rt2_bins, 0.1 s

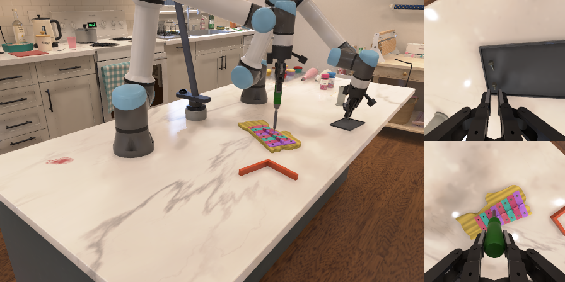R 400 29 216, 0 -1 -100, 54 -84 1, 29. L 570 429 39, -20 20 -96, -25 -96 -15, 11. Camera 979 -1115 516, -57 72 -39, 78 62 1

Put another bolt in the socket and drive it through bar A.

0 129 127 127 128 128 128 255 128 129 126 128 128 128 223
